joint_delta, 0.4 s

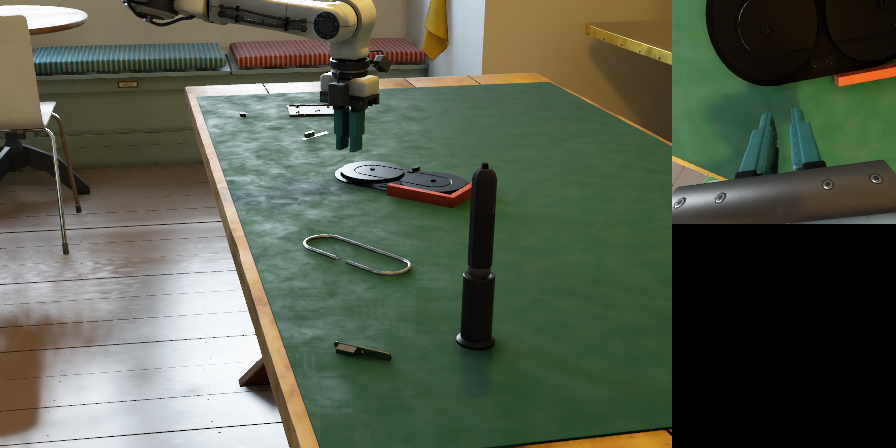R joints -65 71 98 98 110 85 -81, 834 197 87, 0 0 -100, 72 -70 0, 18. Torso joints 436. Base. Camera 463 -1547 578, 18 92 -34, 98 -19 0

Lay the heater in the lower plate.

R502501502508500500508540 B500500500
